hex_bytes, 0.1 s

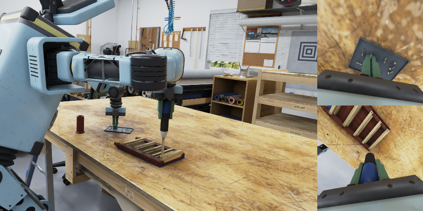R 41 237 1020, 0 100 0, 97 0 22, 32. L -223 432 1488, 0 100 0, 100 0 9, 2. Base. Camera 447, 1 19 98, 100 -6 0

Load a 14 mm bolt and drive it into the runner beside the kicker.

801804815800800800FFD800800800800800800F7F800800800
